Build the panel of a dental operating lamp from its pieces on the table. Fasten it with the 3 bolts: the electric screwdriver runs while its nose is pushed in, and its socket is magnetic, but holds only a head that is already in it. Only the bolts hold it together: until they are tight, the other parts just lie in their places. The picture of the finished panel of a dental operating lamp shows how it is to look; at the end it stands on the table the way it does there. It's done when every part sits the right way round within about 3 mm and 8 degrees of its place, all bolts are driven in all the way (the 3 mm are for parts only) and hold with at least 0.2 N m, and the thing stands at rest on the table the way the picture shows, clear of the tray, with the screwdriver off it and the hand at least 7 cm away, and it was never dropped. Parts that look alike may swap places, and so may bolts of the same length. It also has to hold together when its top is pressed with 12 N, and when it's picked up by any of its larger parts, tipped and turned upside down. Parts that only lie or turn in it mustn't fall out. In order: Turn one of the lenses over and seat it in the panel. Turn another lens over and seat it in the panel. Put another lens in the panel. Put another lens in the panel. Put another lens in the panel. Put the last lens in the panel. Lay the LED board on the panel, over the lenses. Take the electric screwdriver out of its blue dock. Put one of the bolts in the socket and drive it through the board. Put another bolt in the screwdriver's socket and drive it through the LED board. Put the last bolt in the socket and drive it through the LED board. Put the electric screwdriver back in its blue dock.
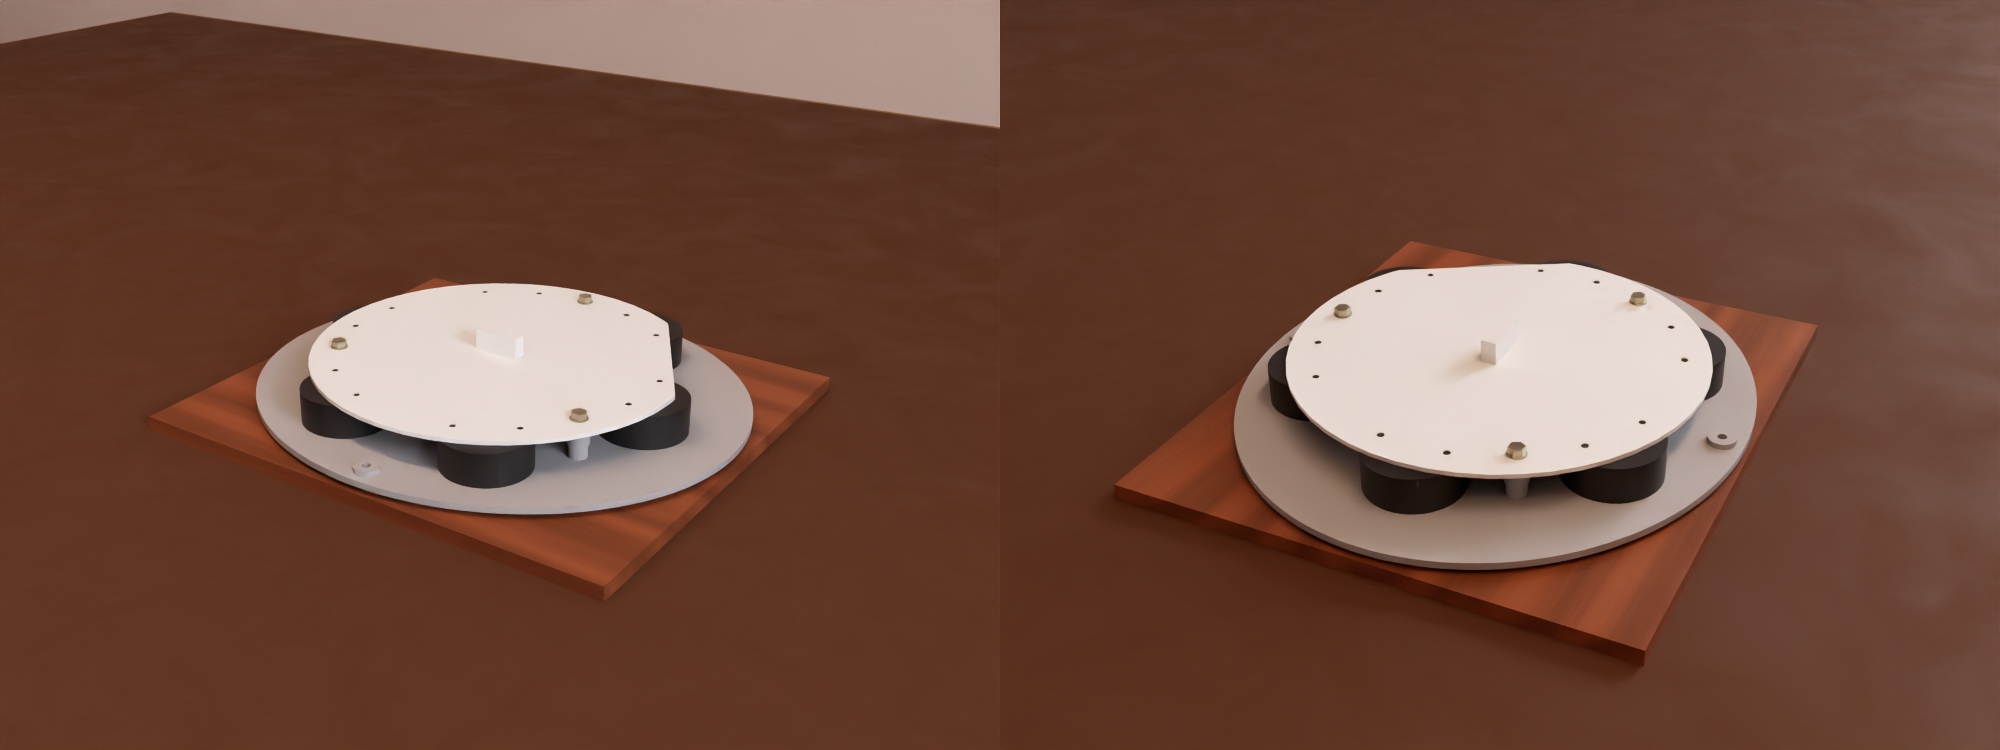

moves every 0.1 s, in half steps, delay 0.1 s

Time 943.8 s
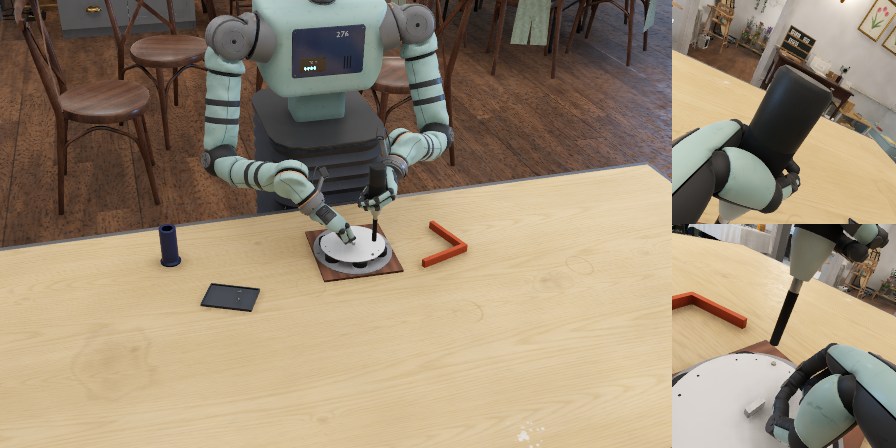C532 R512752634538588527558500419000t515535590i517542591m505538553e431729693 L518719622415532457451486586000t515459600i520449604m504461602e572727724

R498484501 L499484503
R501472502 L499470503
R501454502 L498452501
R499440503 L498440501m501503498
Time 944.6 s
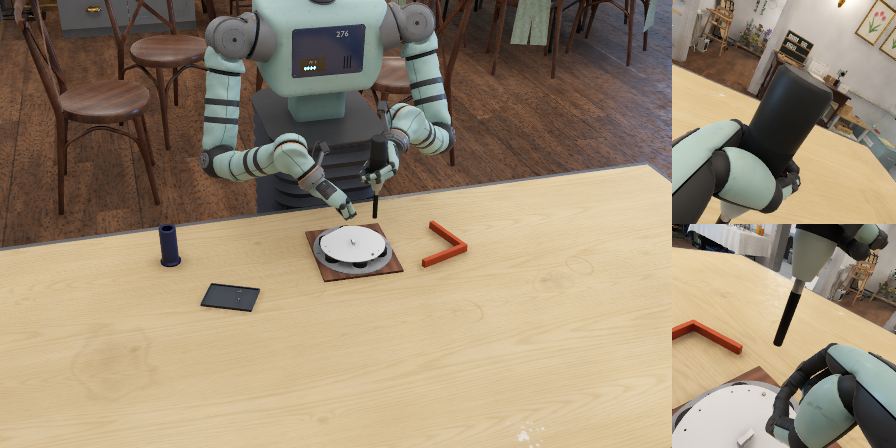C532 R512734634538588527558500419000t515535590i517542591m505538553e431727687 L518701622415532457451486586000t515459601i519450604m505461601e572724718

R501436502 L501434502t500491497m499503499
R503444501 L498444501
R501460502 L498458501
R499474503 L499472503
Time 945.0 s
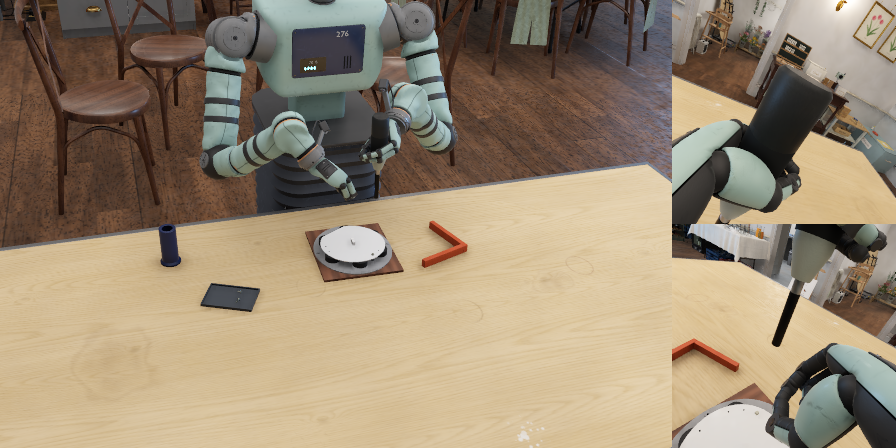C532 R511722634538588527558500419000t515535590i517542591m505538553e432724680 L518688621415532457451486586000t515460601i519450604m505461601e572720710

R499486503 Lt500490496
L499492503
hold
hold
hold
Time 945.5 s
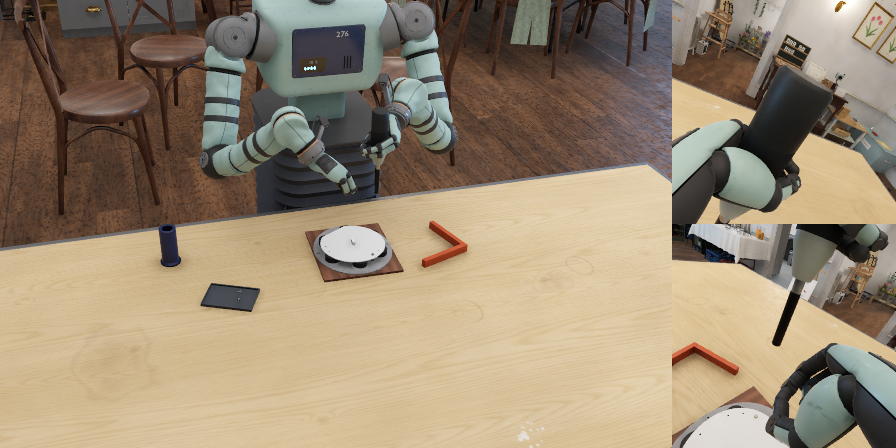C532 R511720634538588527558500419000t515535590i517542591m505538553e432722678 L518686621415532457451486586000t515460601i519450604m505461601e572719708

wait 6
R501498502 L500498504
R501508502e478496476 L502508503e491516501
R501526502501500502500e450496453 L503526501e476540499
R500542500e443504441 L499542498e469560496
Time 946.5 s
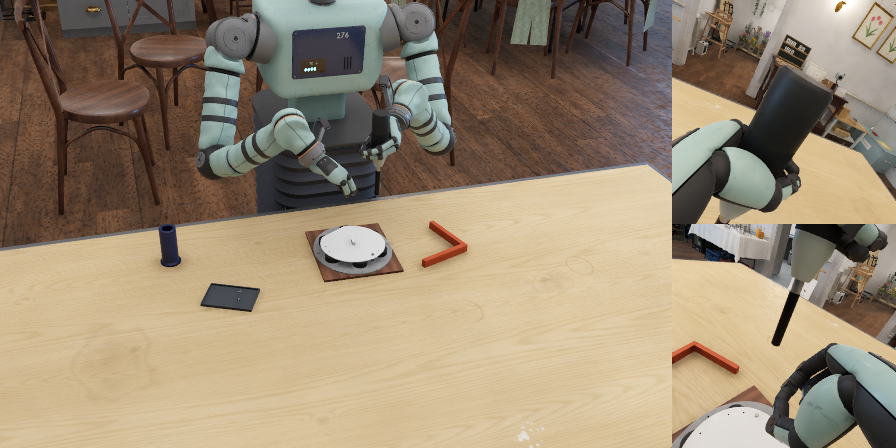C532 R512722634538588527558500419000t515535590i517542591m505538553e430722676 L519688622415532457451486586000t515460601i519450604m505461601e571720709

R499546498e447510441 L499546498502500499500e467568492
R498542501e455508446 L499540503e468566489
R499530503e461500449 L499528506e470554490
R500512504e468484456 L500510507e470536493
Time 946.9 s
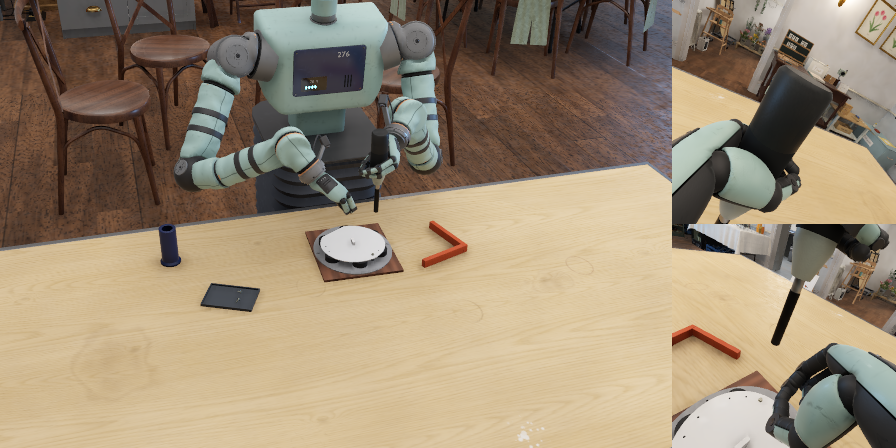C532 R512734633538588528558501419000t515535590i517542591m505538553e416723662 L518700621415532458451485586000t515460601i519450604m505461601e562737708

R500496504e478474471 L499496506497500499500
L499492506
hold
hold
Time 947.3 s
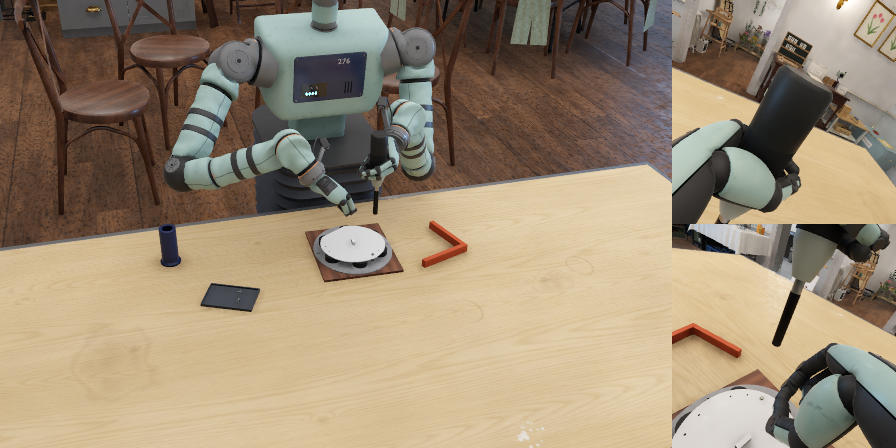C532 R512733634538588528558501419000t515535590i517542591m505538553e414720658 L518699622415532457451486586000t515460601i519450604m505461601e559738707

hold
hold
R499498503
Li500503499
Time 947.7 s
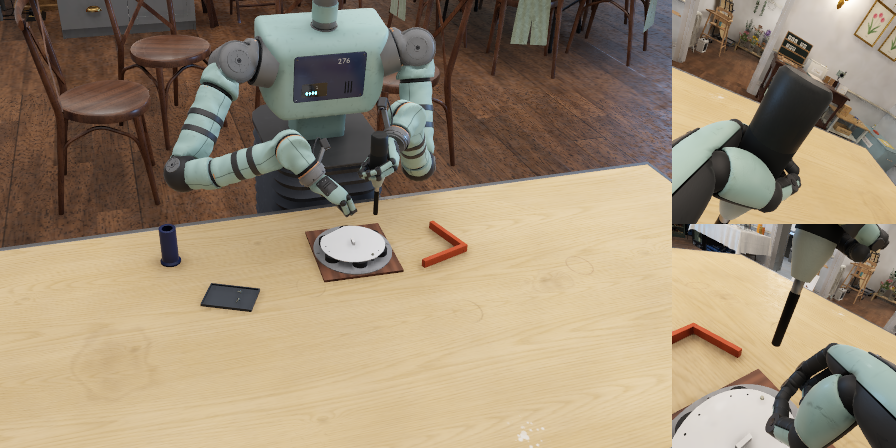C532 R512734633538588528558501419000t515535590i517542591m505538553e414720658 L518700621415532457451486586000t515460601i519450604m505461601e560738708

hold
hold
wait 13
R498498501497498499500
R497498499496494500500
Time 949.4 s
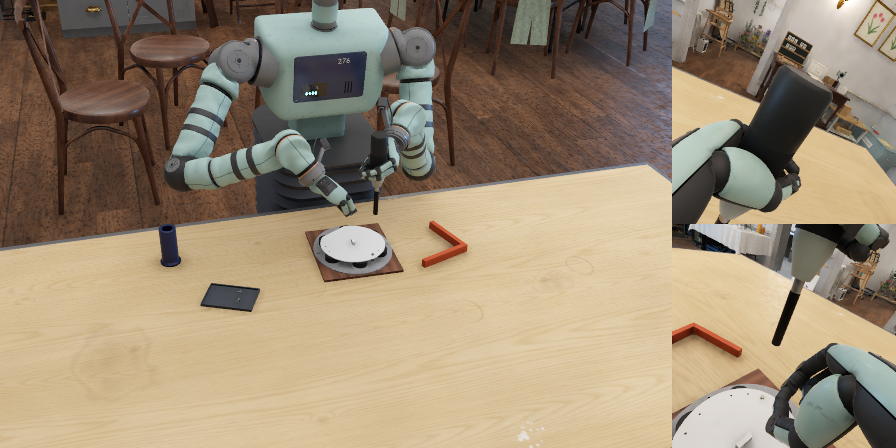C532 R512734633538588528558501419000t515535590i517542591m505538553e414720658 L518700621415532457451486586000t515460601i519449604m505461601e560738708

R495500496492488503500t501508496i501492495
R490502495488480503500t501509495i501491494
R486502492486474504500t501508495i501493495m500499501
R484502489484472505500t500505498i500497498m500499504
